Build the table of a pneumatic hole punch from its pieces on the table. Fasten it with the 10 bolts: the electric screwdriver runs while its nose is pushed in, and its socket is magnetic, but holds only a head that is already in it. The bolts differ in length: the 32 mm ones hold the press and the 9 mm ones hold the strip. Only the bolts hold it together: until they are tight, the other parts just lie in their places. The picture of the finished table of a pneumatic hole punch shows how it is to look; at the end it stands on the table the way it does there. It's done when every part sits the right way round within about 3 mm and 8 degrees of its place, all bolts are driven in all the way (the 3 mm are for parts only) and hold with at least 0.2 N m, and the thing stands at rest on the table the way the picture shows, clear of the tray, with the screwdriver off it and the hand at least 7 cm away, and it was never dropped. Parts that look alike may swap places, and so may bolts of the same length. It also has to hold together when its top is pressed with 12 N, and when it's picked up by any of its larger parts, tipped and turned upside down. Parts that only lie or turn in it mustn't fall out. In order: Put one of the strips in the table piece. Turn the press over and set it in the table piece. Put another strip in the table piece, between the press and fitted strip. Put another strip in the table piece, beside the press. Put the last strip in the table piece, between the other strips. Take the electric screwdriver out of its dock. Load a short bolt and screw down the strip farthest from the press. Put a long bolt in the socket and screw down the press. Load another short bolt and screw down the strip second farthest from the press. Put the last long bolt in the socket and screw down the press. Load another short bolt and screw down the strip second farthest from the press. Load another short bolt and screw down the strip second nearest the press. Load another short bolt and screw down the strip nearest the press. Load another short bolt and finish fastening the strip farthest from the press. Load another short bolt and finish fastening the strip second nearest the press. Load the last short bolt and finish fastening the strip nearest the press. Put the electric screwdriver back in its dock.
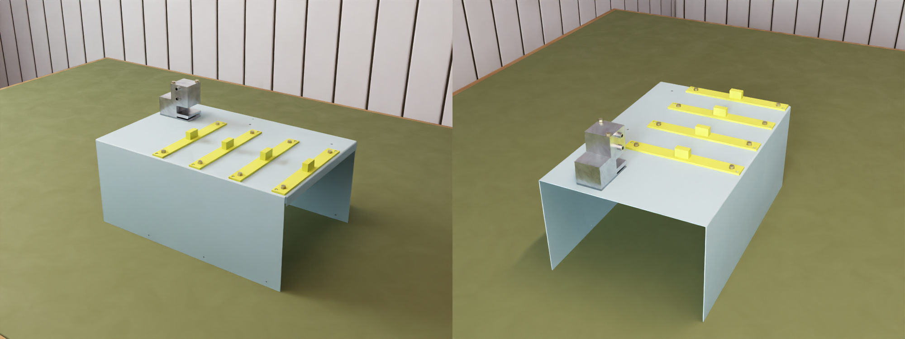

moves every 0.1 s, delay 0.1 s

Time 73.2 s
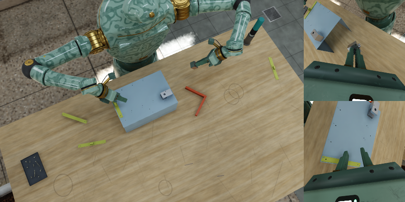C572 R463794352559581502571449452037e363757376 L557799402430572497546548575007e614765475

R506494503494492489500 L480486483495503510500e498528477
R509493504491490486500 L474482476494504512500e496530469
R513489504489489482506 L468477471492505515500
R513487505487488480500 L464474469491505517500
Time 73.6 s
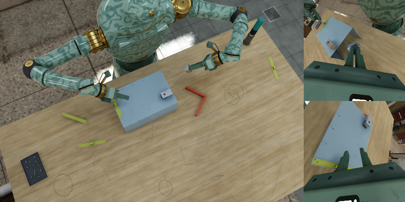C572 R467790353573568502565431468034e360764378 L547792393419559496541561568007e613778464

R513486505486489480508 L463473469490504517500
R513486505485490480500 L465474470490504516500
R514485506484491479505 L467475470490504516500e482522463
R516484508483492479500 L466476471489503517500e477529462
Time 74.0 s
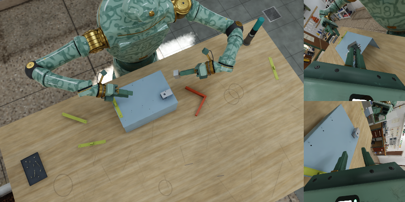C572 R474784355592540504540408498048e358774382 L530780378406534496527580554007e606788443

R517483508483494480504 L466478473490502516500e473531464
R516482508485496481500 L470480476491501514500
R515482508486496483500e503489494 L473482479492500511500e472521474
R512486505489498487500e503487493 L479487485494500508500
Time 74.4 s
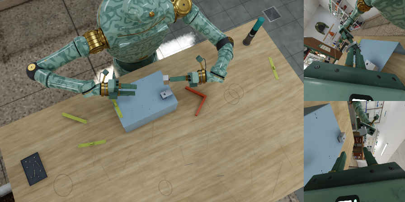C572 R480777358598517504516403519052e358776382 L519772368401515496512589543007e597797432

R508491501493501492500e503498495 L487493492497500505500
R507495502496500496500e504508495 L493497496e492505495
R507495503496499497500 L495497498499500501500
R507497505496499497500 L494497500498500501500
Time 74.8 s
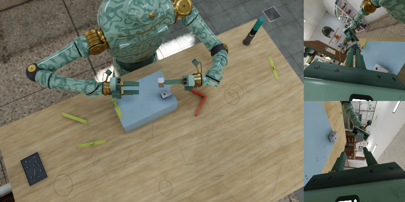C572 R483773359600507503506404529052e359773379 L514769365400509495506591540007e590803425

R509499503497499497500 L494500498499500502500
R508496502498499497500 L495498497
R505495503497500497500 L495497499499500501500
R505495503497500496500 L494497499499500501500
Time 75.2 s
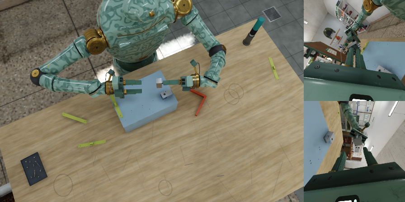C572 R487771360600502504500406534052e362780376 L511769364400507495504592538007e588803424

R508495503497500496500 L494498499
R515492503496500496500 L494499498500500501500
R518490505496500496500 L494499500
R514493504
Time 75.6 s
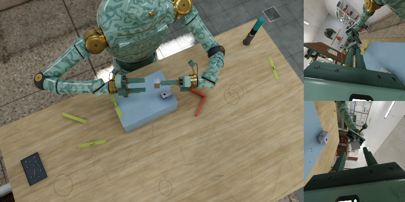C572 R491769361600496504495408538052e365783372 L509768363400505495503592538007e586804423

R507498502 L499499501
R502499501
hold
R500500501
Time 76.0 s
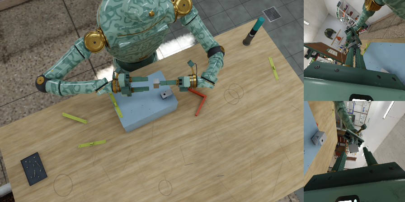C572 R494768362600495504494408539052e368781368 L508768363400505495503592538007e586804422

hold
hold
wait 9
R502499500
R505500500
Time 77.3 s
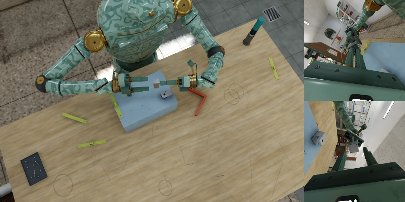C572 R494768362600495504494408539052e368781368 L508768363400505495503592538007e586804422

R508500500
R511500501e508479488
R513499502501499500500e510470486
R513498501e512466487
